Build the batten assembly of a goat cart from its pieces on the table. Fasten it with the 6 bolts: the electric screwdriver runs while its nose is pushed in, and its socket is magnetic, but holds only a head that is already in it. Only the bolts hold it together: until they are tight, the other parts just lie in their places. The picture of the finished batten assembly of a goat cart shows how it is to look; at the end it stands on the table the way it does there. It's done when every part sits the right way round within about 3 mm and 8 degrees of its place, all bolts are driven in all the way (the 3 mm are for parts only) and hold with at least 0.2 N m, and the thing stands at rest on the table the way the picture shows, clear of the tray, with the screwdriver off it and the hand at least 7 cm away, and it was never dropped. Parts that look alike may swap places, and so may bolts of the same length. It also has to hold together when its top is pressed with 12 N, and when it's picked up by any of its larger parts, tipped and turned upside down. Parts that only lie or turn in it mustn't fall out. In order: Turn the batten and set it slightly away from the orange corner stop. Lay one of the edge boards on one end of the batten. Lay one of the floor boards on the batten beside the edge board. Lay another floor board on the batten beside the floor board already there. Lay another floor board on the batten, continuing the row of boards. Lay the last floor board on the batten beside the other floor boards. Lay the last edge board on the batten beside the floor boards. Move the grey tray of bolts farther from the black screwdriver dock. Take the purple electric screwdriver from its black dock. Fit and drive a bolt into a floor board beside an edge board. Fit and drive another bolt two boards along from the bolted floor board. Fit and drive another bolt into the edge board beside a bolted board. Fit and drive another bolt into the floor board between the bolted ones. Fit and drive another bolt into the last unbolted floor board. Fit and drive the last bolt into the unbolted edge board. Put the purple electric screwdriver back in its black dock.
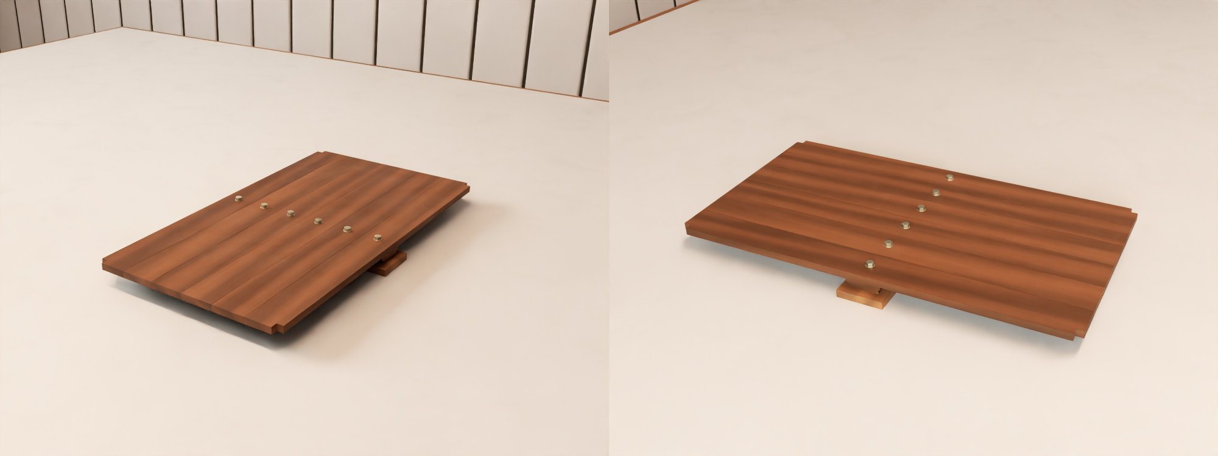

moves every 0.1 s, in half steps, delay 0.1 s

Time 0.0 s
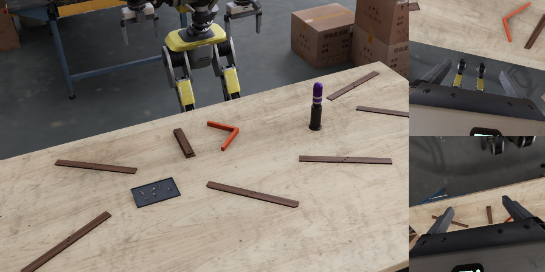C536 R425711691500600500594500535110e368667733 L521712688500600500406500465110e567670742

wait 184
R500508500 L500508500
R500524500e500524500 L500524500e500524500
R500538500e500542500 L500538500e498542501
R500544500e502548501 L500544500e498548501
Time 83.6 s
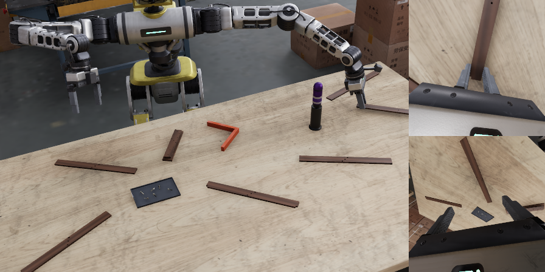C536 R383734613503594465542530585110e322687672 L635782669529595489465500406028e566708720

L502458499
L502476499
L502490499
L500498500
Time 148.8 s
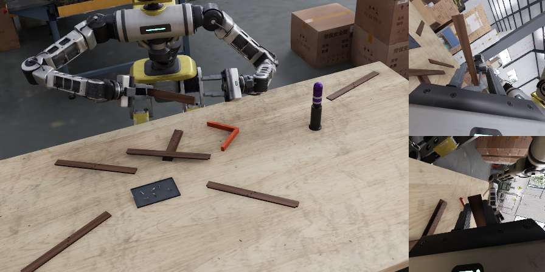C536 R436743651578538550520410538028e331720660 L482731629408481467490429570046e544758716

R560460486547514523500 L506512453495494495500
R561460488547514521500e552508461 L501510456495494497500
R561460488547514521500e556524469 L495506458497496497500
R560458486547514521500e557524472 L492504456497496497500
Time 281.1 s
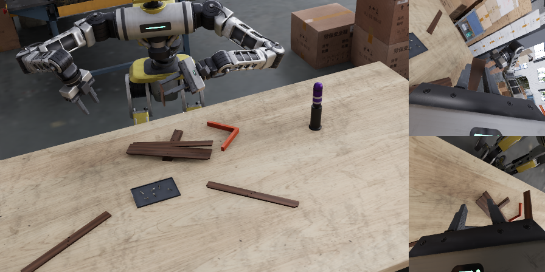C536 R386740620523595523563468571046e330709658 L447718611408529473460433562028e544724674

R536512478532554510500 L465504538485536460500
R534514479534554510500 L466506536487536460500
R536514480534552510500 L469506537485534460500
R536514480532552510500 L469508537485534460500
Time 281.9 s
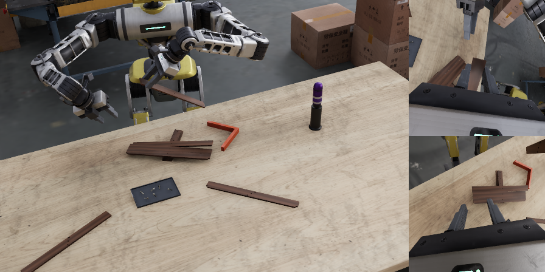C536 R403745610538581545593466483046e347711647 L432720627436577504474474593028e524704656

R539514477534552510500 L473506532485534460500
R537514476532554510500 L471504531485534460500
R537514476532552510500 L471506532485534460500
R537514476530548511500 L474512534485534460500
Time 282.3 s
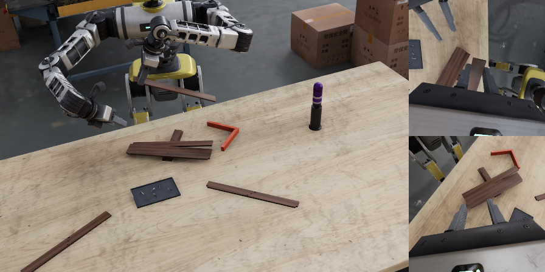C536 R411748605551572547579483441046e354714644 L426722635464593507494490599028e508693651

R534510479525542508500 L475526531486534462500
R523506486518530506500 L476550527486530464500
R512502491511518503500 L482576519489522474500e451506496
R505502495e499496498 L490594511494512487500
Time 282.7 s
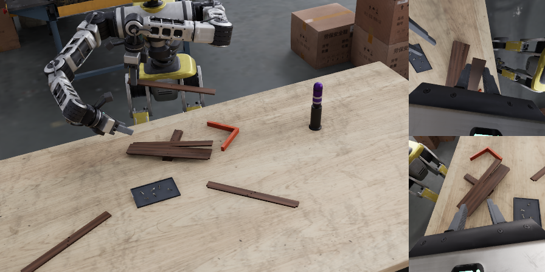C536 R417750601560567544560499420046e357716643 L421730641493600502517500599028e494690650

L497602503
R500498500 L500606500
L502606499
R500500500 L501602498e502548499
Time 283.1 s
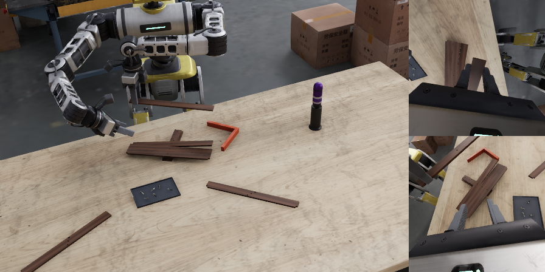C536 R418750600560567544559500419046e356715643 L420754642496600501520500598028e494702649

Re500500500 L499592498
L499580496
L499568496
L499558490
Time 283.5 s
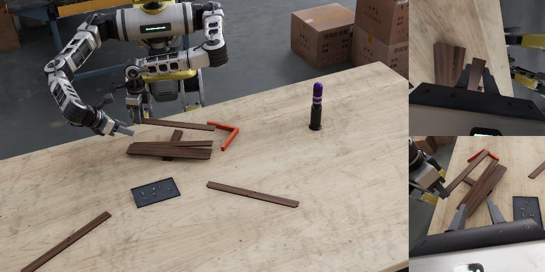C536 R418750600560567544559500419046e356715643 L420773641496600501520500598028e493710649

L498538484
L495522483
L496510485
L499504490
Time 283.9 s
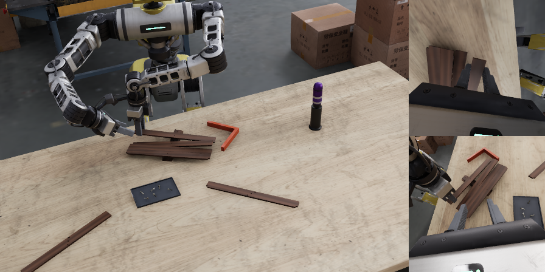C536 R418750600560567544559500419046e356715643 L419781638496600501520500598028e492714649

L500502492
L498502492
hold
L499500498
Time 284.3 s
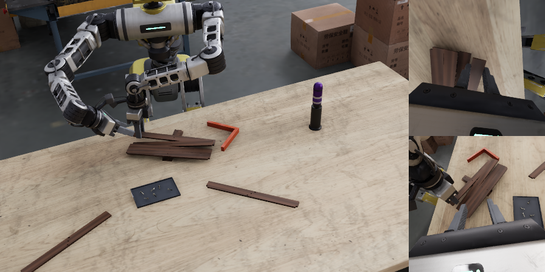C536 R418750600560567544559500419046e356715643 L419782636496600501520500598028e491714649

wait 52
L499502498
hold
L499504498
hold
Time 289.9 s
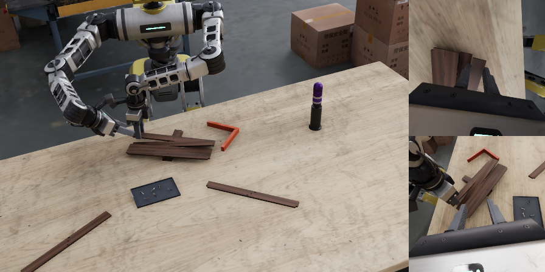C536 R418750600560567544559500419046e356715643 L419782636496600501520500598028e491714649

L502502499
hold
L501502502
hold
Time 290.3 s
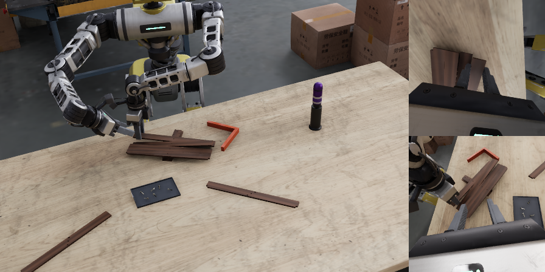C536 R418750600560567544559500419046e356715643 L419782636496600500520500598028e491715649

hold
L498500501
L498500499
L498502499
L499502498
